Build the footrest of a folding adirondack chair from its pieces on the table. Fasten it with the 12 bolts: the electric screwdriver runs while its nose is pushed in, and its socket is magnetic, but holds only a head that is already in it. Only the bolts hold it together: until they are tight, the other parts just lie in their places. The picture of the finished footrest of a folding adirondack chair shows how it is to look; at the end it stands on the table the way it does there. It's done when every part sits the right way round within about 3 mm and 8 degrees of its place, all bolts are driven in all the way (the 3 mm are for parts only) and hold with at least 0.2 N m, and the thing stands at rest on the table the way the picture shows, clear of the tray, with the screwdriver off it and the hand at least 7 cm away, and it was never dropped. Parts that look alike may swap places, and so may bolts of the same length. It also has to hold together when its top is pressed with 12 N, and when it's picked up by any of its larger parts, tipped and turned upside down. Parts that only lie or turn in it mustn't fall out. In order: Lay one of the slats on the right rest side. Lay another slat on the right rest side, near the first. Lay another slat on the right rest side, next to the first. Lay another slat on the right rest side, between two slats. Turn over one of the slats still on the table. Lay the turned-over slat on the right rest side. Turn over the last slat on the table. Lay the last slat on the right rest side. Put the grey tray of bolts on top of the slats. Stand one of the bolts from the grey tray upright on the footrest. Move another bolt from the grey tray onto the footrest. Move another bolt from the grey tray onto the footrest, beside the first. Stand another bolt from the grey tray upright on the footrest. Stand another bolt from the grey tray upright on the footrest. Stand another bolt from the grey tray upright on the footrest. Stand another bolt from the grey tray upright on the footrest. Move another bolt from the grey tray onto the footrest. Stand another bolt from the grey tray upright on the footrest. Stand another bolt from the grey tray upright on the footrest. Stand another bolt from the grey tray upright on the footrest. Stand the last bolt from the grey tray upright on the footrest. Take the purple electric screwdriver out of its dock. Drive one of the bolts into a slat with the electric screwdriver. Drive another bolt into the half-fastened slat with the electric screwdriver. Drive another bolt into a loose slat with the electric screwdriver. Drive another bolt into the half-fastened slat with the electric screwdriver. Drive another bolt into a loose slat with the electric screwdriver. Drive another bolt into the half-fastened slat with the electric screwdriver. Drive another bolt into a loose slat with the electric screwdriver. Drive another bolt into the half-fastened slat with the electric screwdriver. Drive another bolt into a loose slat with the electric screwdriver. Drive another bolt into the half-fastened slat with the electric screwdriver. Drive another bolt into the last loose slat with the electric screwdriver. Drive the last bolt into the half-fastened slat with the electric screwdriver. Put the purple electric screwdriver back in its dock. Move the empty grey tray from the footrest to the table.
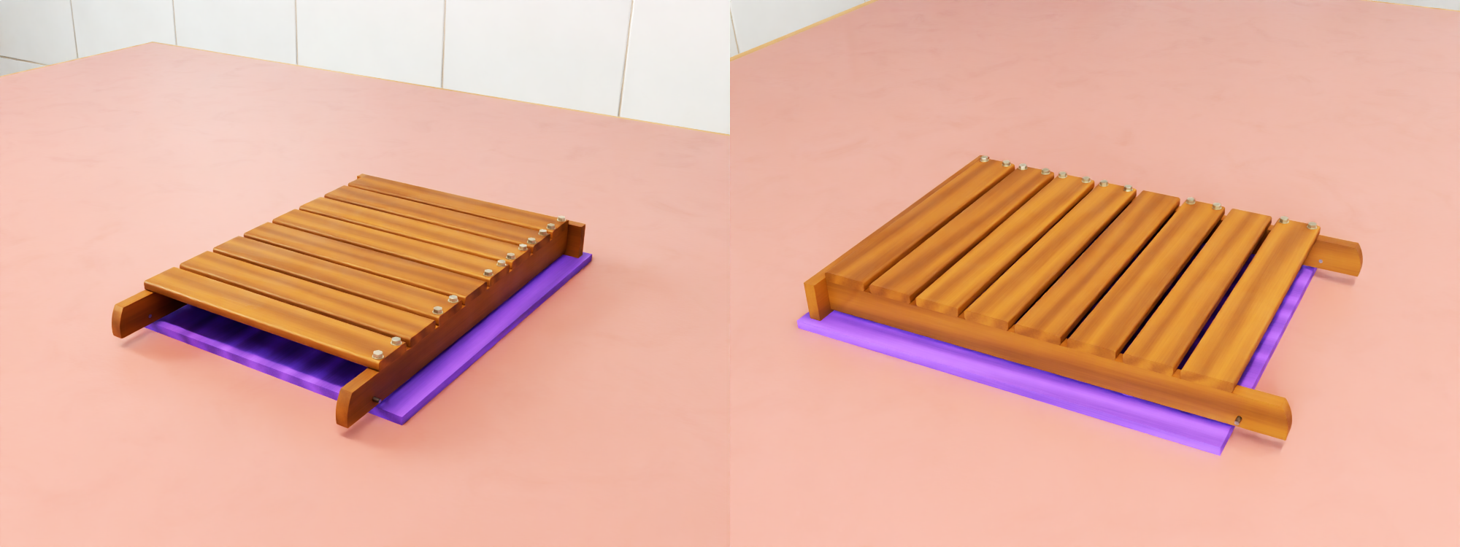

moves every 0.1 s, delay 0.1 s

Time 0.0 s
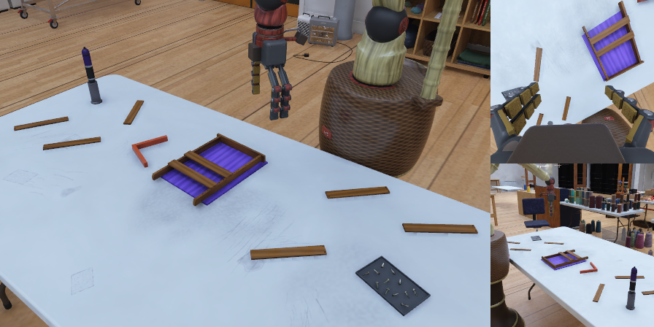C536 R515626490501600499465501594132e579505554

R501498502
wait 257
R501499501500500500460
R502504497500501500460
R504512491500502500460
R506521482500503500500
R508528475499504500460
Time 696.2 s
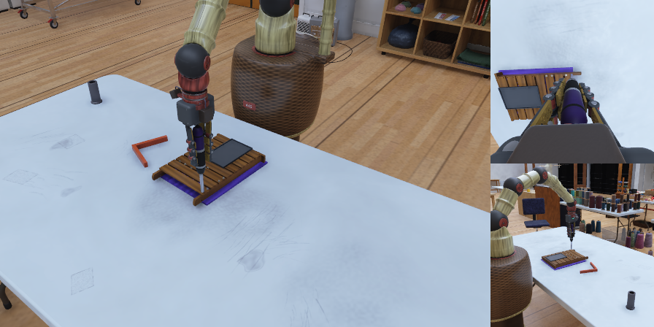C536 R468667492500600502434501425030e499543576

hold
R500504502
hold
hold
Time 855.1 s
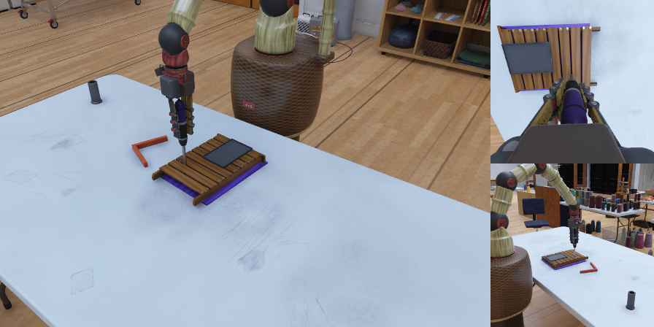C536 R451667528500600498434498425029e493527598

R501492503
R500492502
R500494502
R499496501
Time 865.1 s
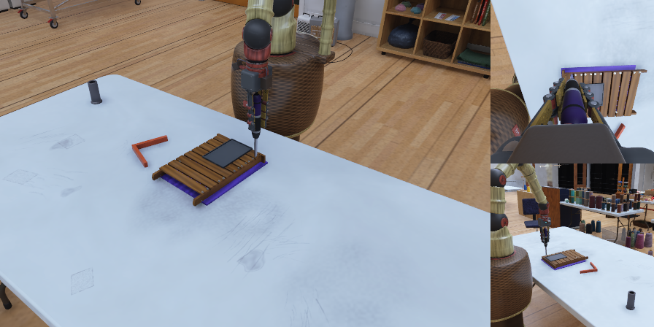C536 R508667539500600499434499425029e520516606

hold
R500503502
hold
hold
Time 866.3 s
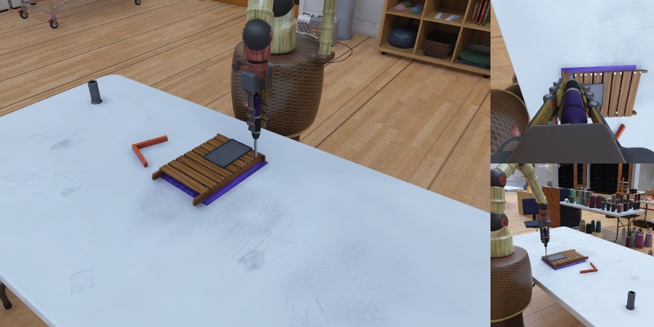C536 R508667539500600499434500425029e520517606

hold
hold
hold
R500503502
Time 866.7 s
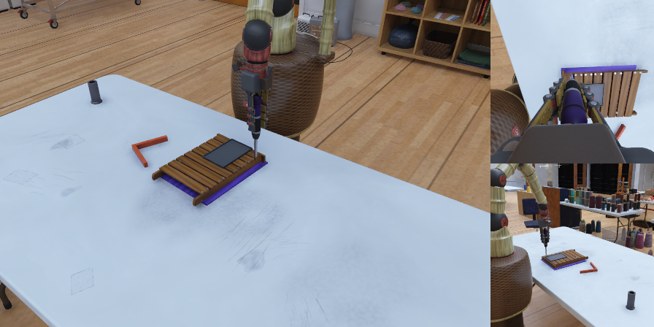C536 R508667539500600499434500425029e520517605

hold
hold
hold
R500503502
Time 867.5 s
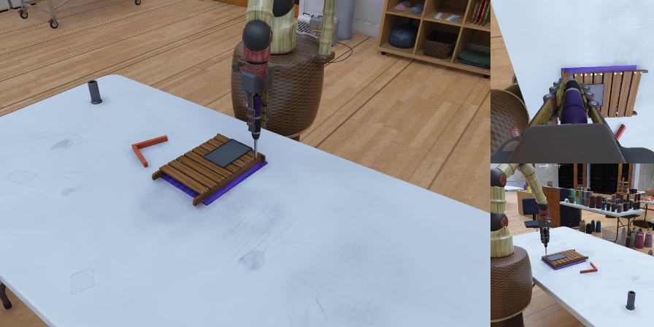C536 R508668539500600499434500425029e520517605

hold
hold
R500503502
hold
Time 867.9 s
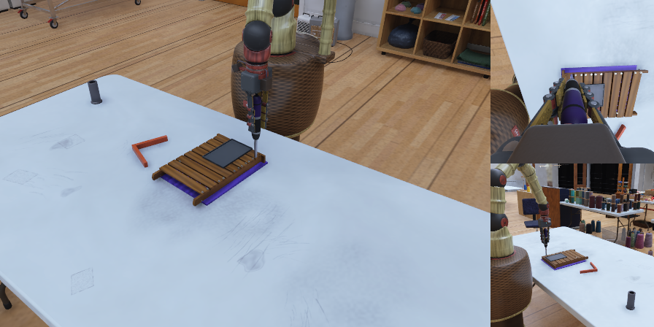C536 R508668539500600499434500425029e520517605

hold
hold
hold
hold
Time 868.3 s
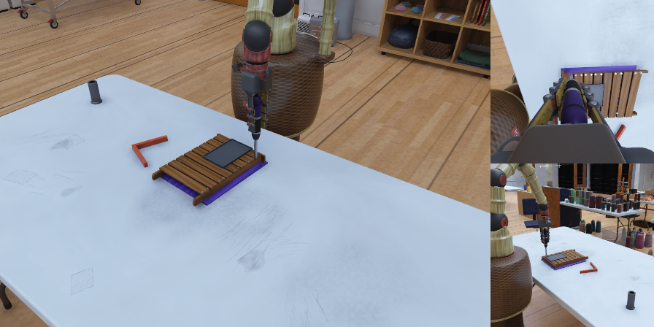C536 R508668539500600499434500425029e520517605

hold
hold
hold
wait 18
R500500502
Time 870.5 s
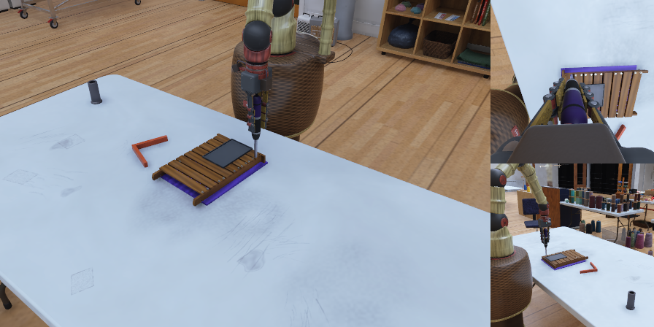C536 R508668539500600499434500425029e520517605

R500497502
R500494502
R500492502
R500490502
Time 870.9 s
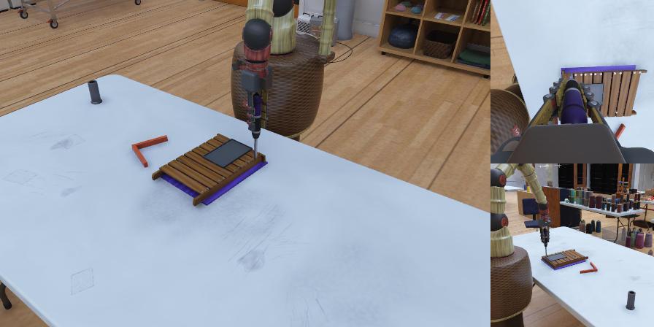C536 R508667539500600499434499425029e520516607

R500487501
R495491501
R486495500
R474498498
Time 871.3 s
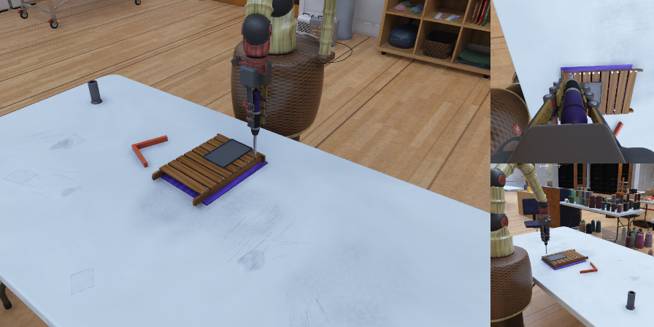C536 R507664539500600498434499425029e520515608

R463498498
R456498498
R453497497
R453497497
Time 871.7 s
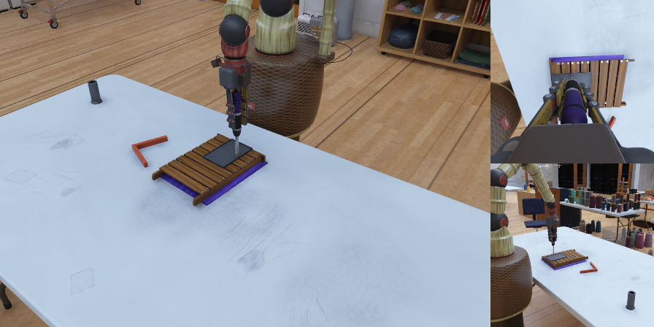C536 R488664537501600499434500425029e511517606

R453496496
R453496496
R453496495
R454496496
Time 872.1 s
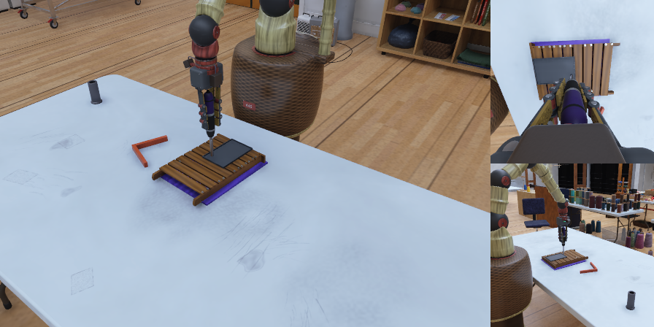C536 R467663535501600499434500425029e501520604

R455496496
R460497497
R468498498
R478499499
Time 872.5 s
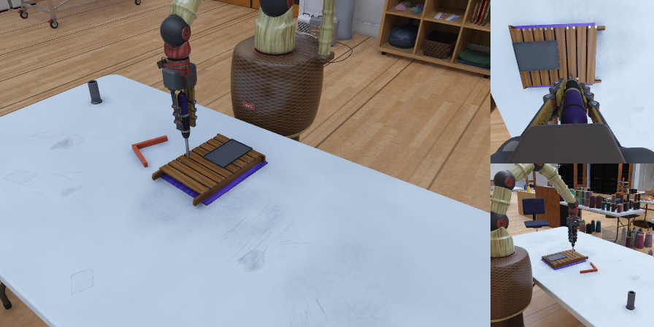C536 R449663533501600499434500425029e493524602

R487501500
R494501501
hold
R500498501
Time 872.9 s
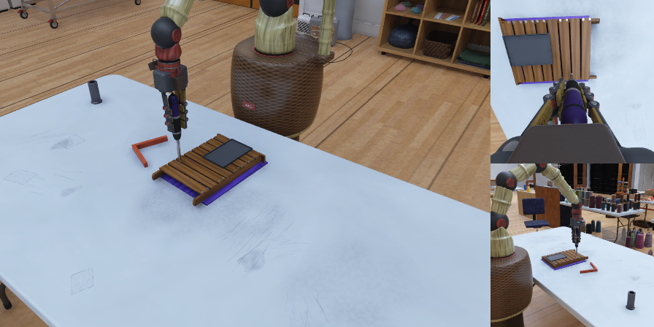C536 R446664532500600499434499425029e491526601

hold
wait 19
R500499501
R501500501
R501501501
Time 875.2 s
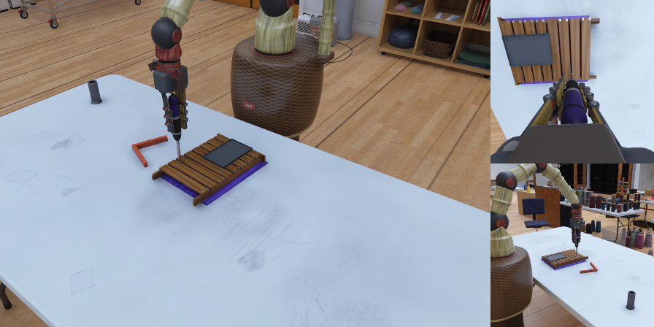C536 R446665532500600499434499425029e491526601

R500500501
R500500502
R500500502
R500501502
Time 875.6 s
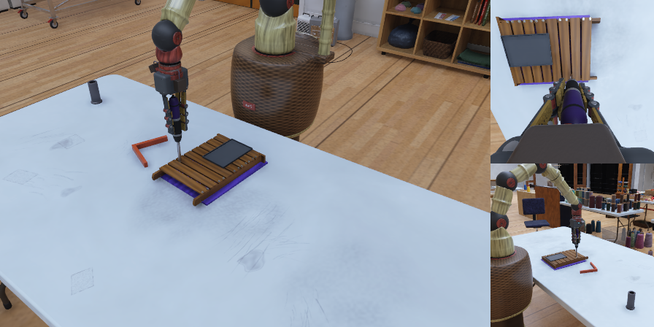C536 R446666532500600499434499425029e490527600

R500502502
R500504502
R500505502
R501504502
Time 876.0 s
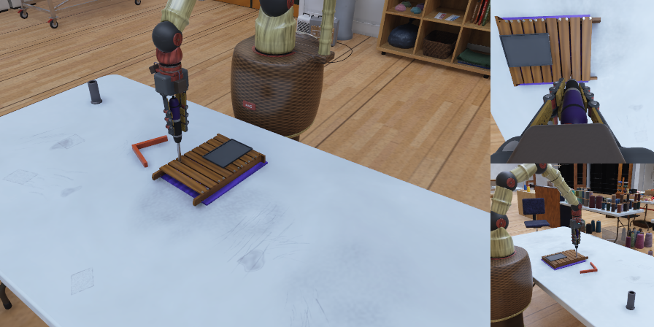C536 R446667532500600498434499425029e490527600

R501503502500500500500
hold
hold
hold
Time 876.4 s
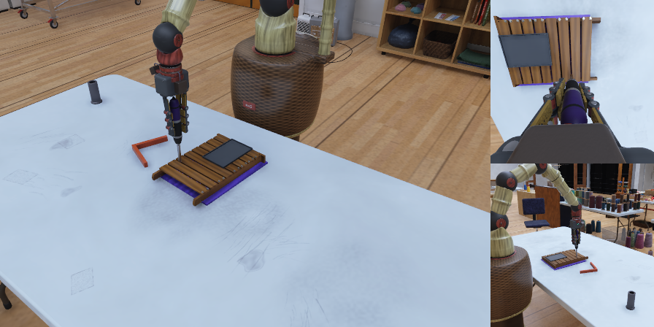C536 R446668532500600498434498425029e490527600

hold
hold
hold
hold
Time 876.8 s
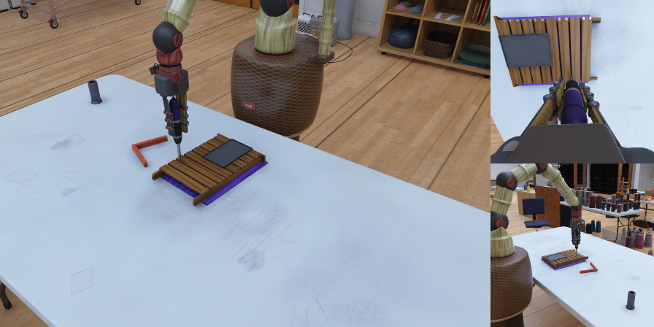C536 R446668532500600498434498425029e490527600

hold
hold
hold
hold
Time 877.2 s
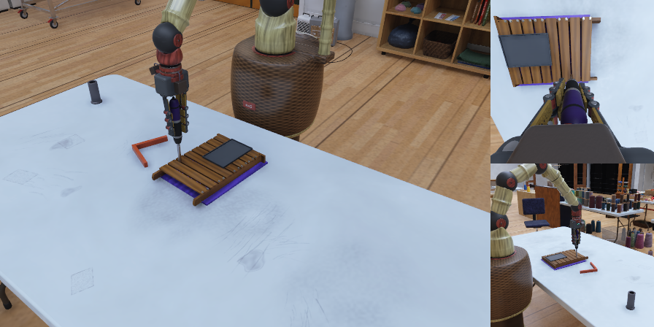C536 R446668532500600498434498425029e490527600

hold
hold
hold
hold
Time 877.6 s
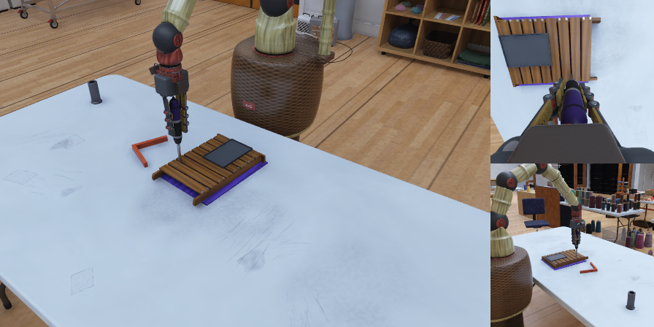C536 R446668532500600498434498425029e490527600

hold
hold
hold
hold
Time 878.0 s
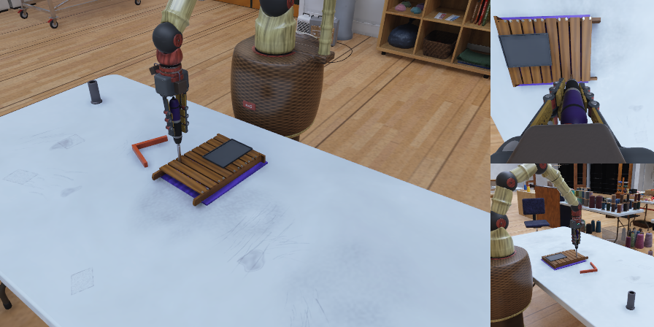C536 R446668532500600498434498425029e490527600

hold
hold
hold
hold
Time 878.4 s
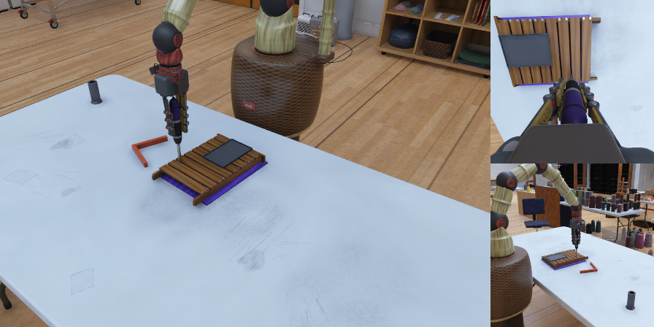C536 R446668532500600498434498425029e490527600

hold
hold
R501501502
R501496502
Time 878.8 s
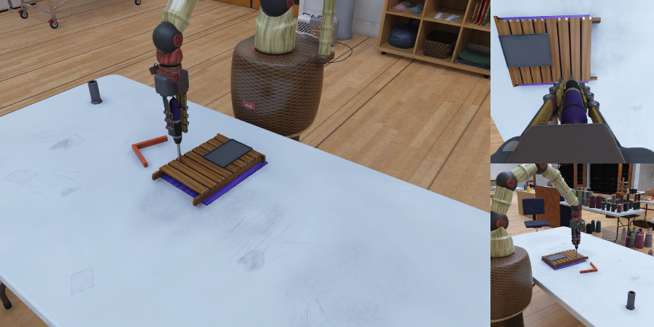C536 R446668532500600498434498425029e490527600

R500490501
R500485501
R502479501
R510481503
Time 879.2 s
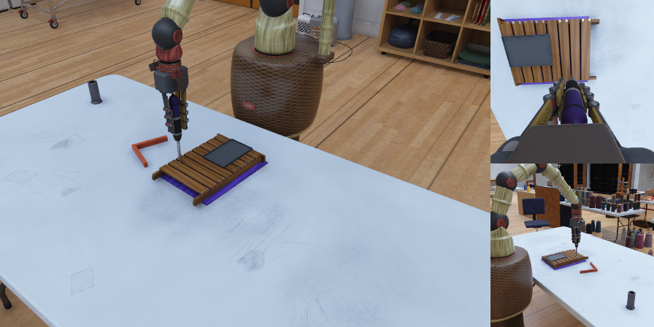C536 R447662532500600498434499425029e492525602

R520486505
R532492506
R541495507
R546497509
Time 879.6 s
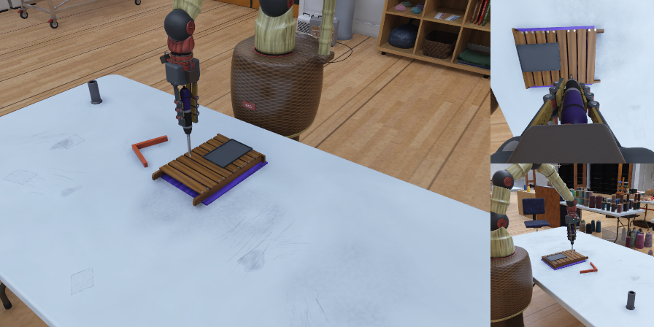C536 R457659533499600498434498425029e497521604

R547497510
R546498510
R546498509
R547497509
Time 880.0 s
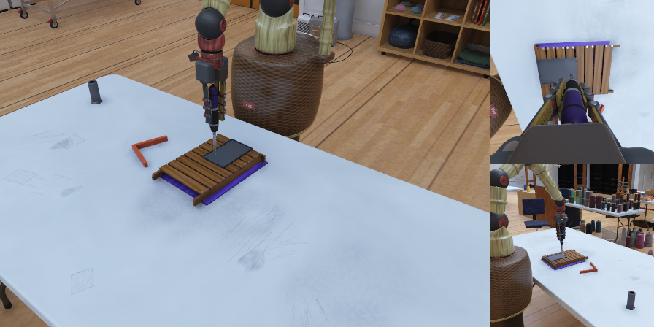C536 R478659537499600498434498425029e507516608

R548497510
R548498509
R545499508
R538500507
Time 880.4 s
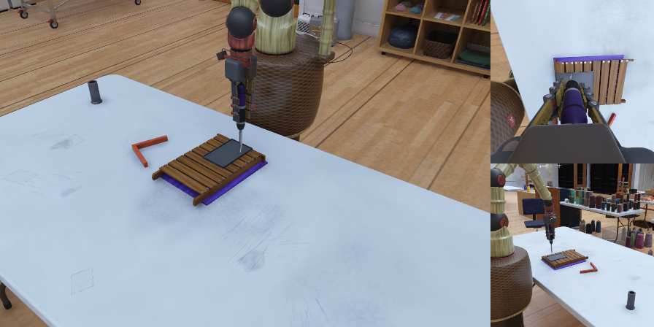C536 R501659541499600498434498425029e519513612

R530501506
R521502505
R514503504
R507504503
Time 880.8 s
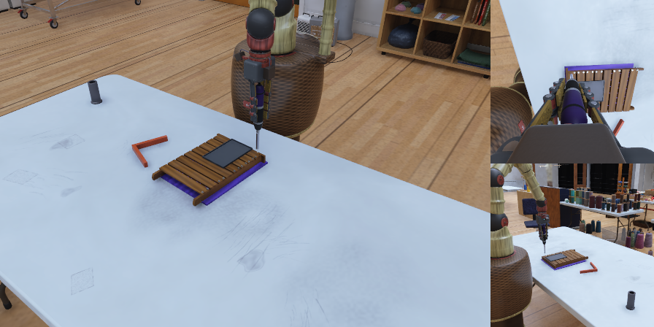C536 R511661542499600498434498425029e522512613

R502503502
R500500502
R500498502
hold
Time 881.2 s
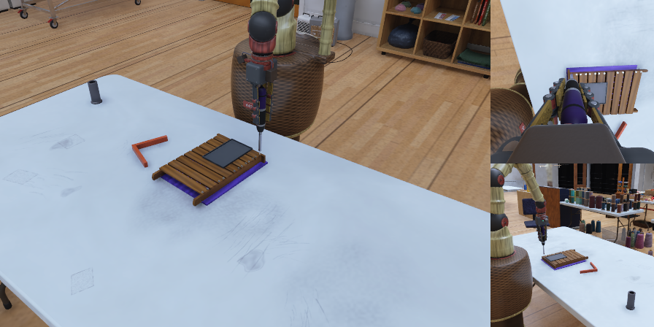C536 R512663542500600498434499425029e523513612

hold
hold
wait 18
R499497502
R499497503
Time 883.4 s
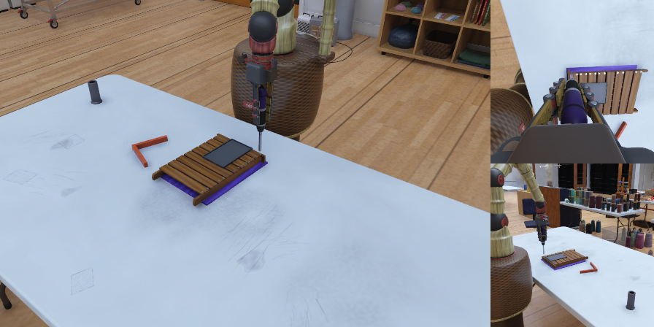C536 R512663543500600498434499425029e523513612

R499498502
hold
R499499501
R499500501
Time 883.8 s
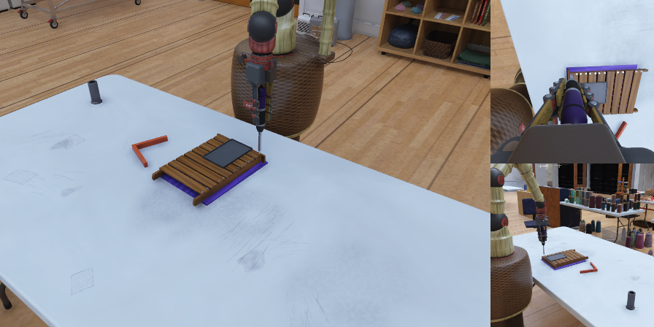C536 R512663543500600498434499425029e522513612

R500500502
R500499502
hold
hold
